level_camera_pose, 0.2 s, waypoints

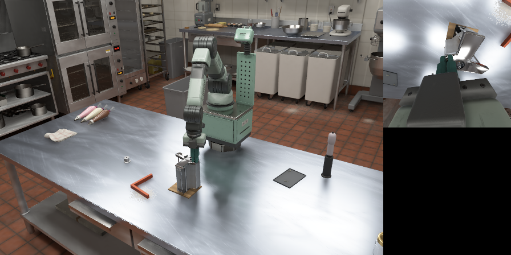R -15 770 1287, 0 100 0, -97 0 23, 6. Camera 947, -2 43 90, 100 4 0
R496692572500600500403500523006

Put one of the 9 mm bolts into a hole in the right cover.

R496693572500600500411500546000
